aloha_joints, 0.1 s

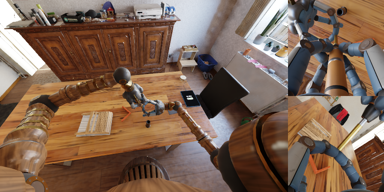R joints 93 29 -109 100 114 -67 0, 535 -58 274, 9 99 -6, 100 -9 2, 0, tips 0 -7 162, 131 0 168, 0 7 162, -131 0 169. L joints 34 68 -86 126 69 -91 63, 525 -32 390, 9 -25 -96, -90 40 -18, 23, tips 0 22 178, 21 0 178, 0 -21 178, -22 0 178. Torso joints 513. Base. Camera 110 -12 991, 61 -9 -79, -14 -99 0
[0.593, 1.181, -1.505, 2.195, 1.198, -1.590, 1.098, 0.12, 0.000, 0.022, 0.178, 0.021, 0.000, 0.178, 0.000, -0.021, 0.178, -0.022, 0.000, 0.178, 1.626, 0.502, -1.896, 1.739, 1.983, -1.168, -0.004, 0.00, 0.000, -0.007, 0.162, 0.131, 0.000, 0.168, 0.000, 0.007, 0.162, -0.131, 0.000, 0.169, 0.513, 0.000, 0.000, 0.000]

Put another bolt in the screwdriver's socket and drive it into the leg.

[0.593, 1.183, -1.502, 2.196, 1.201, -1.592, 1.100, 0.04, -0.001, 0.001, 0.165, -0.006, 0.000, 0.161, 0.000, 0.008, 0.160, 0.007, 0.000, 0.159, 1.500, 0.504, -1.783, 1.676, 2.005, -1.266, -0.015, 0.00, 0.000, -0.005, 0.161, 0.131, 0.000, 0.168, 0.000, 0.005, 0.160, -0.131, 0.000, 0.169, 0.513, 0.000, 0.000, 0.000]
